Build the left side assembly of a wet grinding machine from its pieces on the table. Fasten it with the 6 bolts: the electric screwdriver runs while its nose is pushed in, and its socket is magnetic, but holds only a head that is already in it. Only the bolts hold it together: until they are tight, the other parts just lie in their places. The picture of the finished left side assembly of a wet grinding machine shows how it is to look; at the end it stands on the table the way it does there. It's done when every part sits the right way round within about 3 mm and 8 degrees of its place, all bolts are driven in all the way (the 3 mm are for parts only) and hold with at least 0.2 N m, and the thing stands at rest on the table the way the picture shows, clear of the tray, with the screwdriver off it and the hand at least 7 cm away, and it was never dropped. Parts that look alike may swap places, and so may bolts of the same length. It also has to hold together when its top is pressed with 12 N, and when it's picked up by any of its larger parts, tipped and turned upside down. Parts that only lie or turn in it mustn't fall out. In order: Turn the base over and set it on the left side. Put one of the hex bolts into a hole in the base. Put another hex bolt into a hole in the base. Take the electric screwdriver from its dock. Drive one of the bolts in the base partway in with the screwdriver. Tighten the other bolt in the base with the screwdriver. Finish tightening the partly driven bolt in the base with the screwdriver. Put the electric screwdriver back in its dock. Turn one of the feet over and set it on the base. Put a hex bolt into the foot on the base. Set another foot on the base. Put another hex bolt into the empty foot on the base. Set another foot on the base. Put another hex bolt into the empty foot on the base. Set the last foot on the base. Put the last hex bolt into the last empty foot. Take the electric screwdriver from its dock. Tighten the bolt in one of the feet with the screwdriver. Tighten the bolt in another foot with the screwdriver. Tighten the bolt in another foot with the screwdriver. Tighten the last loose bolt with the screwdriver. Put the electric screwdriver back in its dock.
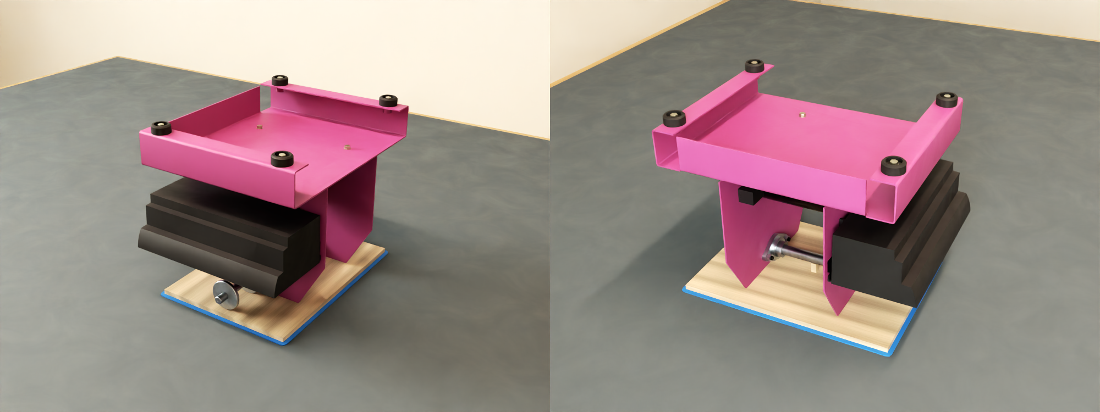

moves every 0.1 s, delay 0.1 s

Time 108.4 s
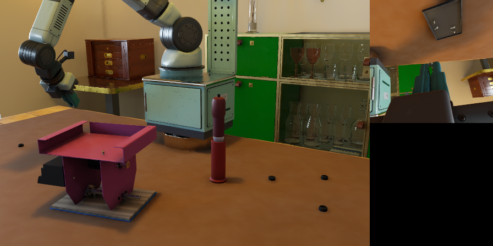C516 R412563550523576561407499536006e435454546

R521482453488528507500
R522486453489529509500
R522489453490529511500
R525492453491529512500
R529494452492528512500
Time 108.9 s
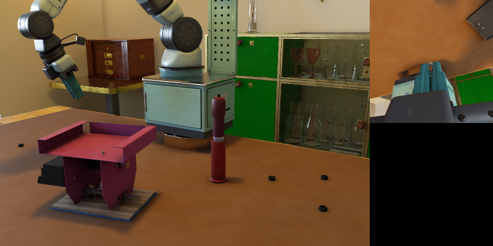C516 R423554525533591527438499578006e445443549

R532497453493528513500
R533501455495527513500
R533503456496527513500
R531503458498526513500
R530504458499525513500
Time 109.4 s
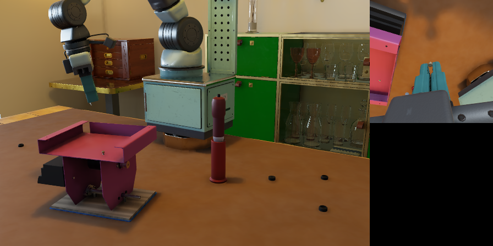C516 R439553502519598505480499598006e461435544

R527505460500523513500
R528508459501523512500
R529510460502522511500
R528512464503519510500
R525513470503516509500
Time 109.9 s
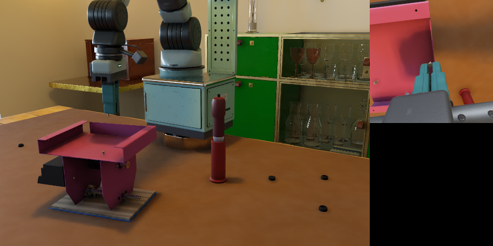C516 R455556480496600501525500597006e481437527

R517515481502512506500
R508516493501506503500e506512486
R502512499
R501506501500501500500
R501502501
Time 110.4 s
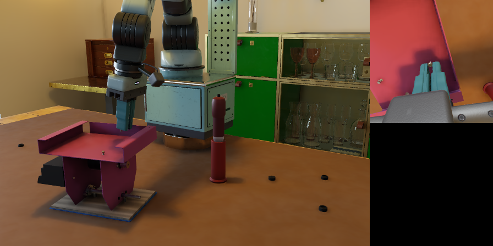C516 R464564469486599507545500589006e490445516

hold
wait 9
R500501499
R501503499
R503505499
R503505499
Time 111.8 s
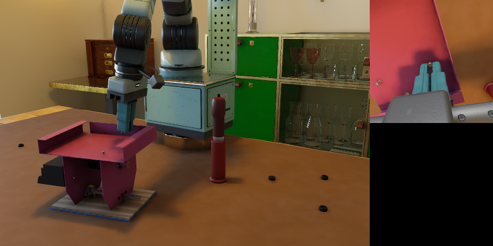C516 R464565469486599507546500589006e490445515

R503505499
R503505499
R503505500
R502504500
R501504500
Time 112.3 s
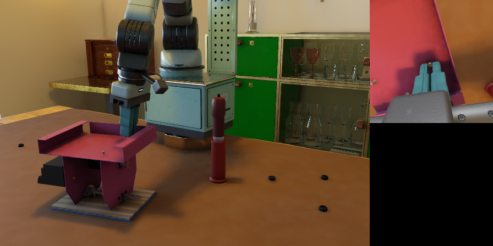C516 R466568469486599507546500589006e491447513

R501503500
R501502500
R501502500
R500503500
R500503500
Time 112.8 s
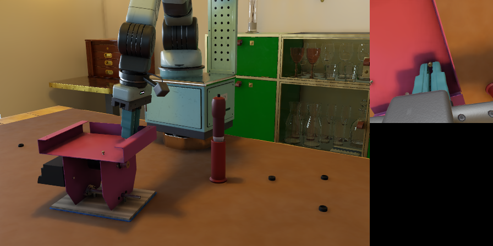C516 R467569469486599507546501589006e491447513

R500502500
hold
hold
hold
hold
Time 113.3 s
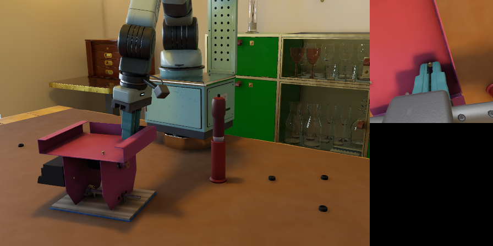C516 R467570468486599507546500589006e491448512

R499500500500500500515
R499500500500500500512
hold
hold
hold
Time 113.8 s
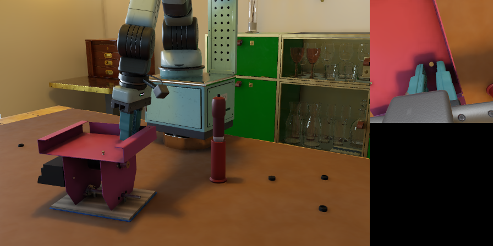C516 R467570468486599507546500589018e491448512

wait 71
R500491500
R501479500500502500500
R502476498499511500500
R503481494497523500532
R504488489496530499500
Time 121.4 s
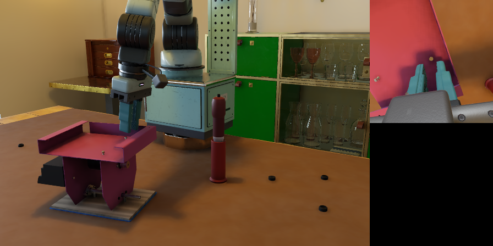C516 R467563468486599507552501585018e492445516

R504493484496531499500
R505496482496531499500
R505497481496531499500
R505498481496530499500
R505499480496531499500
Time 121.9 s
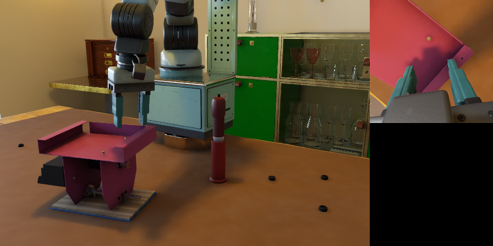C516 R469559461492599506588505547050e496446513

R505501481496531498500
R505502482496531498500
R504506486497529498500e511512490
R503512490497526498500e516514488
R501517494497518498500e514515489
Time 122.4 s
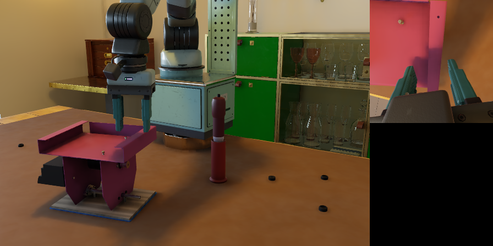C516 R472560450498600502599502484050e500452508

R500519497498510499500e511515489
R500517499e509513491
R500515500e509512492
R500510500
R500505501
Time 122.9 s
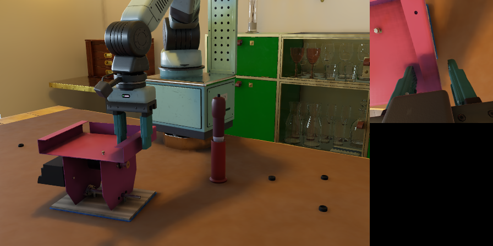C516 R473568448500600500594500467050e507460502

hold
hold
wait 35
R500500500500500500460
R500500500500500500460
R500500500500500500460
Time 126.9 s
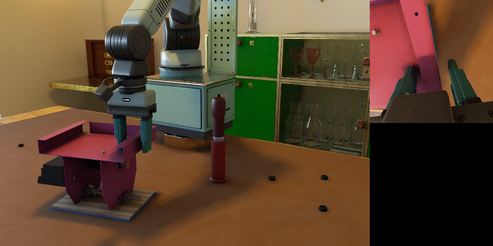C516 R472570449500600500594500467047e507461502

R500500500500500500461
hold
hold
hold
hold
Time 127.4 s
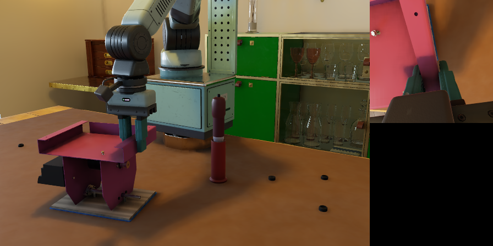C516 R473570449500600500594500467025e507461502

hold
hold
hold
hold
hold
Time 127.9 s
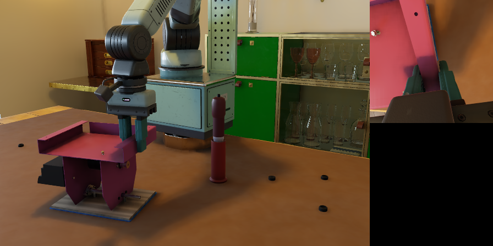C516 R473570449500600500594500467025e507461502

hold
hold
hold
hold
hold
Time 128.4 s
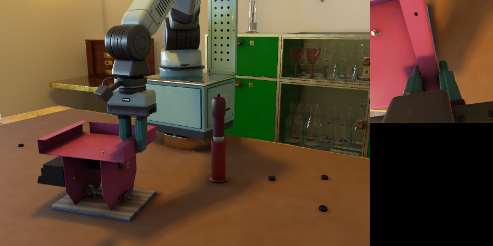C516 R473570449500600500594500467025e507460502

hold
hold
hold
hold
hold
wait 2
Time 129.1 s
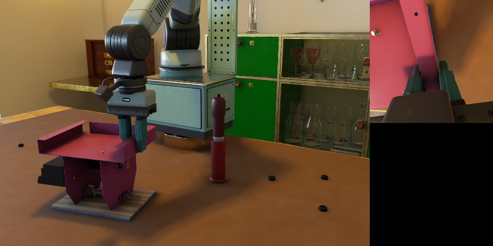C516 R473570449500600500594500467025e507460502

hold
hold
hold
hold
hold
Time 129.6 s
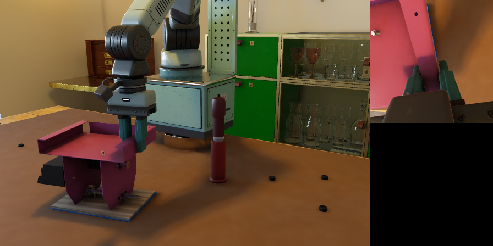C516 R473570449500600500594500467025e507460502

hold
hold
hold
hold
hold
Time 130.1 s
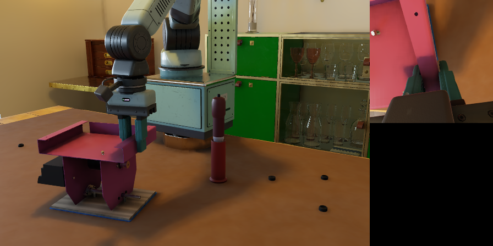C516 R473570449500600500594500467025e507460502

hold
hold
hold
hold
hold
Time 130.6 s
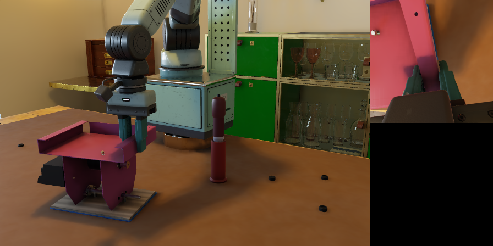C516 R473570449500600500594500467025e507460502

hold
hold
hold
hold
R500500500
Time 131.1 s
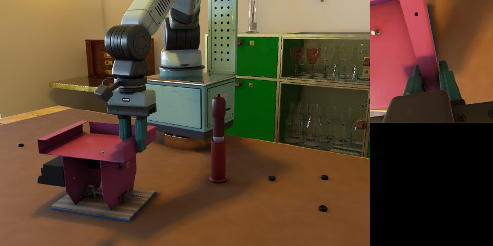C516 R473570449500600500594500467025e507460502

R500500499
hold
R501500499
R501500499
hold
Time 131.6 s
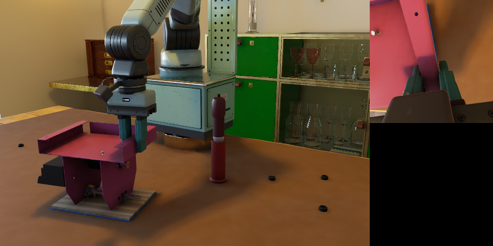C516 R473570448500600500594500467025e507461502

R500500499500501500500
hold
hold
hold
hold
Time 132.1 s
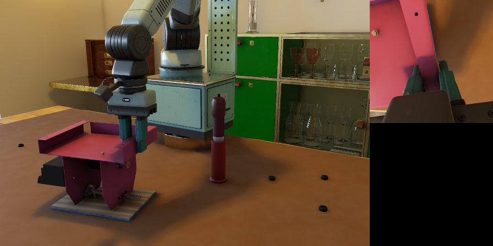C516 R473570448500600500594500466025e507461502

hold
hold
hold
hold
hold
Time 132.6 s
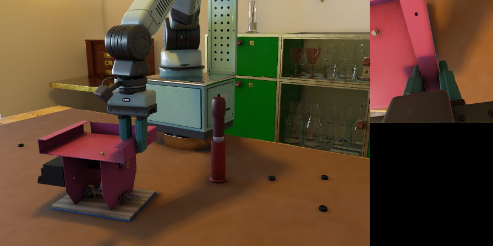C516 R473570448500600500594500466025e507461502

hold
hold
hold
hold
hold
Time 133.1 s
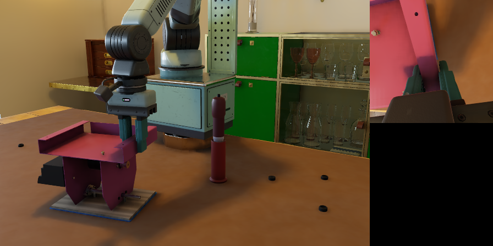C516 R473570448500600500594500466025e507461502

hold
hold
hold
hold
hold
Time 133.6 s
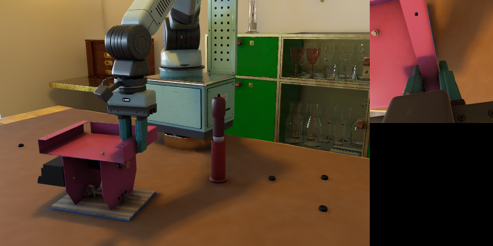C516 R473570448500600499594500466025e507461502

hold
hold
hold
hold
hold
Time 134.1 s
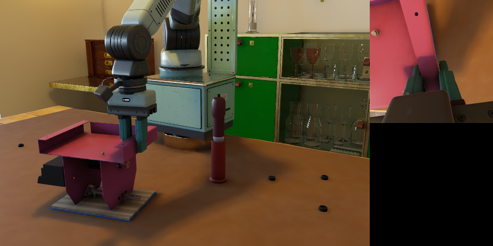C516 R473570448500600499594500466025e507461502

hold
hold
hold
hold
hold
